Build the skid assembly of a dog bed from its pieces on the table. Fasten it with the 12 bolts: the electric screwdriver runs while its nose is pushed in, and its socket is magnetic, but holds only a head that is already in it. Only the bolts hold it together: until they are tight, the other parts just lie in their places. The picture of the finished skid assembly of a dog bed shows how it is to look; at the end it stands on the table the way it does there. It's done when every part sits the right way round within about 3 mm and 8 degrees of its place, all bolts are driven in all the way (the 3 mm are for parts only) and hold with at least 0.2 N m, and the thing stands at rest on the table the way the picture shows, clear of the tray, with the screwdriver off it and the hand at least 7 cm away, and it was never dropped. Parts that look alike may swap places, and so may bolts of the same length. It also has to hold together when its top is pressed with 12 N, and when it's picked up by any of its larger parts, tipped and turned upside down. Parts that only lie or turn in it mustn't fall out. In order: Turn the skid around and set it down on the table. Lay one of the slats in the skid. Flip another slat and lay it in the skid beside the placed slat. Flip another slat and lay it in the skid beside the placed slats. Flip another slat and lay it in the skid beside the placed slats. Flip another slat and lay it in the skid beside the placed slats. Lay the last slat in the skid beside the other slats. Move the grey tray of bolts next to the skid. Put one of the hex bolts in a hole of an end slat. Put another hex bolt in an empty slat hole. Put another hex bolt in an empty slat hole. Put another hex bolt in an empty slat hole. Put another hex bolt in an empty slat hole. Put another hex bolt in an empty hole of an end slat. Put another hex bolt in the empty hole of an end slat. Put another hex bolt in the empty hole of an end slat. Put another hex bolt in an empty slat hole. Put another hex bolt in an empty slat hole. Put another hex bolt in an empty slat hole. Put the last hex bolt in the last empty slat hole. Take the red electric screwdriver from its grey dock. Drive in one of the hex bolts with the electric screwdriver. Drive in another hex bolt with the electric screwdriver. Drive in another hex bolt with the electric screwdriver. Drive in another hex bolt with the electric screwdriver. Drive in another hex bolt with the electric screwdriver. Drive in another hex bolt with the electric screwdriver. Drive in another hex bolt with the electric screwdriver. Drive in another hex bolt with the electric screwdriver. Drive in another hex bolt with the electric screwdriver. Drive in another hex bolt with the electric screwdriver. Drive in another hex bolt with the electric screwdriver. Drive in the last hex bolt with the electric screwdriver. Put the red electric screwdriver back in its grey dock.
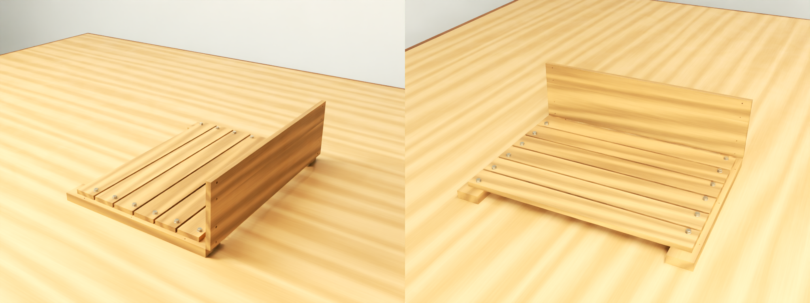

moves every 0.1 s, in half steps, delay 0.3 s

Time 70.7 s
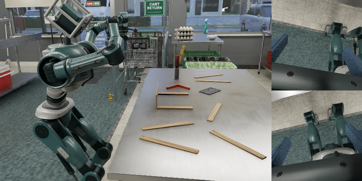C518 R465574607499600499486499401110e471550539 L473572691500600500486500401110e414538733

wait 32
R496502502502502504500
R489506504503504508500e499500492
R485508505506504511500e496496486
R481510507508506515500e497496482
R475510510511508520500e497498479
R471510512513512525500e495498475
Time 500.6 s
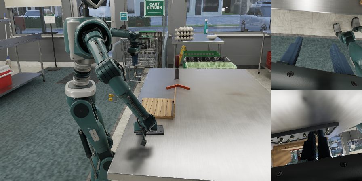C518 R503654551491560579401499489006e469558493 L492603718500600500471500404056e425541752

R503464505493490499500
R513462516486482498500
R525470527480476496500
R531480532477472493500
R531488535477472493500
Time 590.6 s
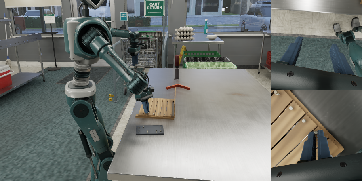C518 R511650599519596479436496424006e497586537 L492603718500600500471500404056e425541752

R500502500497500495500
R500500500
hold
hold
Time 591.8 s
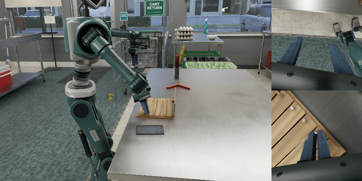C518 R510650600527592473435496424006e498587541 L492603718500600500471500404056e425541752

hold
hold
hold
R500500500498500499514
R500500500498500499507
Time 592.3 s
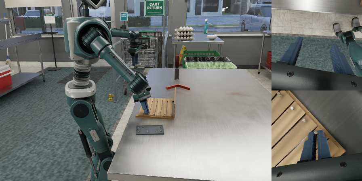C518 R510650600527592473435496424006e498587541 L492603718500600500471500404056e425541752

R500500500500500500500
hold
hold
R500486500502500501500
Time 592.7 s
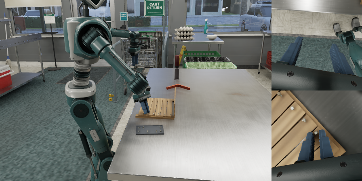C518 R510650600527592472435496424013e498587541 L492603718500600500471500404056e425541752

R500468500503502505500
R502468491509508511500
R509478481515514516505
R514488472520518520500
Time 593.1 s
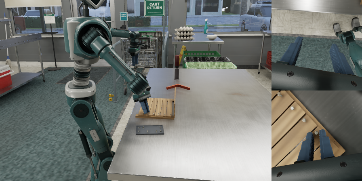C518 R510648600526593473435496424013e498586540 L492603718500600500471500404056e425541752

R515494468521518521500
R513498466521518521500
R512496465524518521500
R513496466526518519500
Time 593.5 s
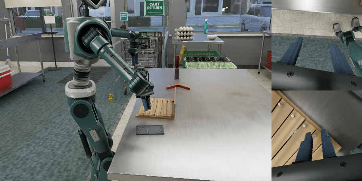C518 R512644595511598483428496431018e496582529 L492603718500600500471500404056e425541752

R513496466524518518500
R513498464525518517500
R511498462527518515500e472466450
R513498464525518514500
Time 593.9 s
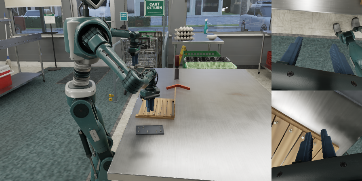C518 R515643587495600501419496441018e491576516 L492603718500600500471500404056e425541752

R514498465525518514500
R514500462528518514500
R514500462529520512505
R516500463528520511500
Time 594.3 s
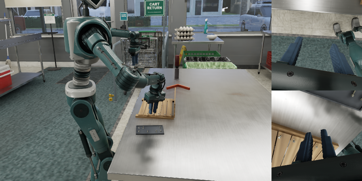C518 R518642579485597521412497452018e484569506 L492603718500600500471500404056e425541752

R516498463528518511500
R516496463529518509500
R516498463529518509500
R514502462529518506500
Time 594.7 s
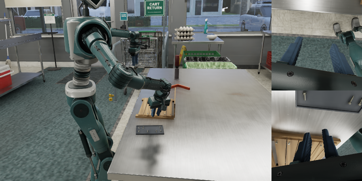C518 R521642571482588544406498465023e478565500 L492603718500600500471500404056e425541752

R513504464529518506500
R512510465530518505500
R512518468529518504500
R507530477521514503500
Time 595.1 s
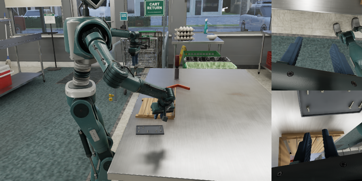C518 R525642562485575565402499478023e474565498 L492603718500600500471500404056e425541752

R503540490513508500500
R501532498
hold
hold
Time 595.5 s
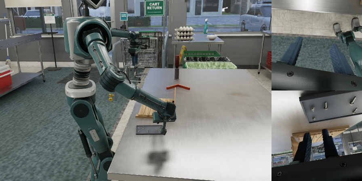C518 R527648556491561579401499490023e471571500 L492603718500600500471500404056e425541752

hold
hold
hold
hold
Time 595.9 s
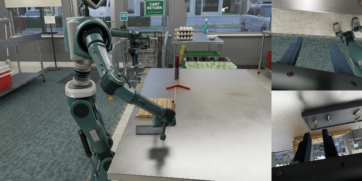C518 R527650556492560580400499490023e472572501 L492603718500600500471500404056e425541752

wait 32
R499502504500502500492
R500506513500504500500
R500508521500504500490
R499512523502504501500
R500512518500504500500
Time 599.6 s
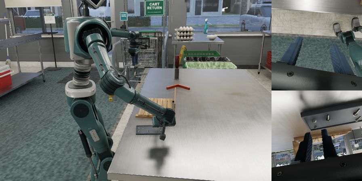C518 R527651558493560580400499492015e471573501 L492603718500600500471500404056e425541752

R499508507
R497504500
R496504499
R496502499
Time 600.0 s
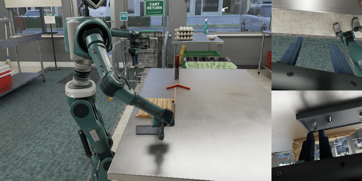C518 R527653561495560580400499494010e471575502 L492603718500600500471500404056e425541752

R496500499
hold
hold
R499502502
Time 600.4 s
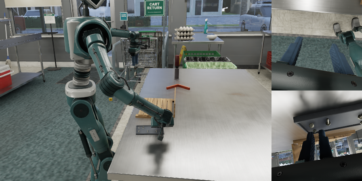C518 R526653561495560580400499494010e471574502 L492603718500600500471500404056e425541752

R499504502
R500506500
hold
R500500500
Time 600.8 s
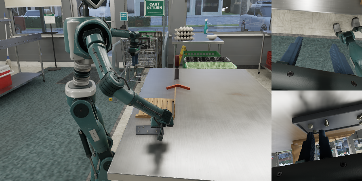C518 R526654561495560580400499494010e470575502 L492603718500600500471500404056e425541752

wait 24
R501498498
hold
R501500498500500500490
hold
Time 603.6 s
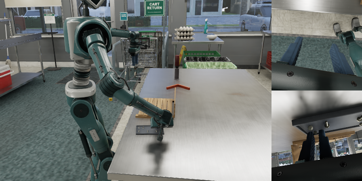C518 R526654561495560580400499494010e470575502 L492603718500600500471500404056e425541752

hold
hold
R500496500
R500478503496496502500
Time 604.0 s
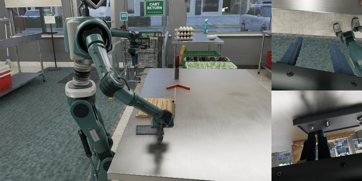C518 R526654561495560580400499494006e471575502 L492603718500600500471500404056e425541752

R496464507489492501500
R490464518480484499500
R481472528476478498500
R481480534473478498500
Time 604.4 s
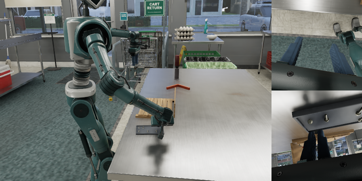C518 R526650562492563577400499491006e471571500 L492603718500600500471500404056e425541752

R480488536473478498500
R479492537471476496500e531492510
R479494540471476494500
R479494540471476494500
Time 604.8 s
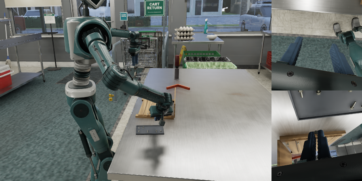C518 R521645569482577561403497475006e476566499 L492603718500600500471500404056e425541752

R477496539471478494500
R477496536472478492500
R477496536472476489500
R476496537474476488500
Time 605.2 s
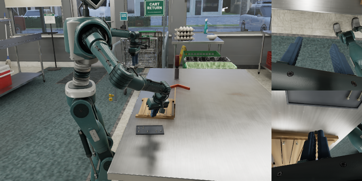C518 R516644577477590538409494459006e482568504 L492603718500600500471500404056e425541752

R476496537474478488500
R476496537474478488500
R476496537473478485500
R476496537475478483500
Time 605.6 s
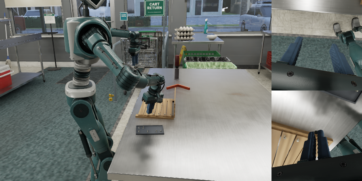C518 R511643586480597515417492445006e489572512 L492603718500600500471500404056e425541752

R477496539475478483500
R477498539476478482500
R477502536479480482500
R481514528482482484500
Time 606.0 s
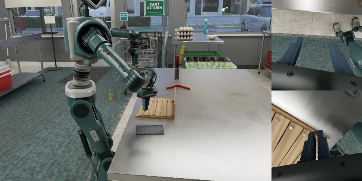C518 R506642594492599492426489433006e496578525 L492603718500600500471500404056e425541752

R486522519485486487500
R494514510
R497504503498498499500
hold
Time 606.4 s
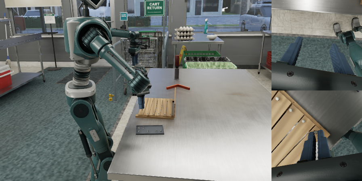C518 R502644600506597478435487426006e499584538 L492603718500600500471500404056e425541752

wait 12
R500502500
R500510500
R499514502499500502500
R497514503
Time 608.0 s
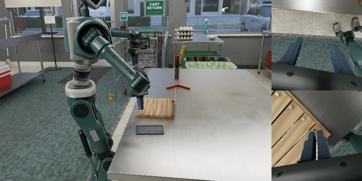C518 R502645601507597477435487425006e499584539 L492603718500600500471500404056e425541752

R497514503499500502500e503500508
R500512500
R500508500
R500506500
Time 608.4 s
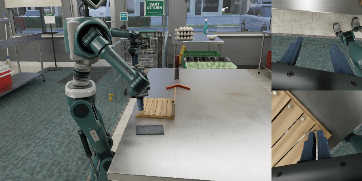C518 R501648601506597476435486425005e499585540 L492603718500600500471500404056e425541752

R500506500
R501506498
R503506497
R505506497
hold
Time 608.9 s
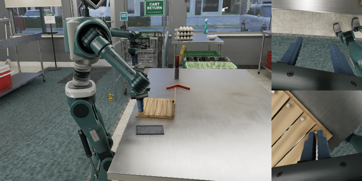C518 R501649601506597476435485425005e499585540 L492603718500600500471500404056e425541752

R507506495
hold
R508506494
R507508492497500497500
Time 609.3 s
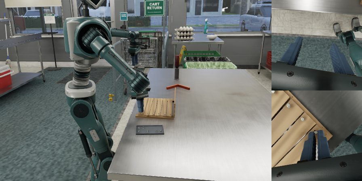C518 R502649601505597476435485425006e499585540 L492603718500600500471500404056e425541752

R503506497494500492500
R498506499489500488500
R497508500488500487500
R497504500489500485500
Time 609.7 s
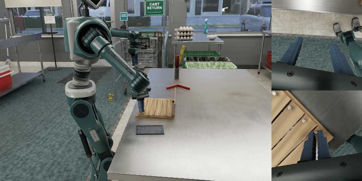C518 R502649601507597475435486425006e499585540 L492603718500600500471500404056e425541752

R497504500490502487500
R497502500492500491500
R500502500495500496500
hold
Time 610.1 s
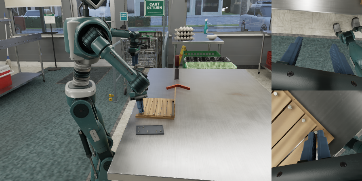C518 R502650601517593467434487426005e499587546 L492603718500600500471500404056e425541752

hold
hold
hold
hold
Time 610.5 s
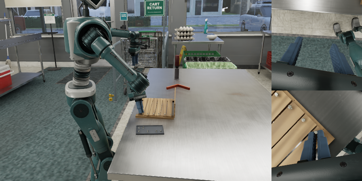C518 R502651601520591465433486427005e499588547 L492603718500600500471500404056e425541752

hold
hold
hold
hold
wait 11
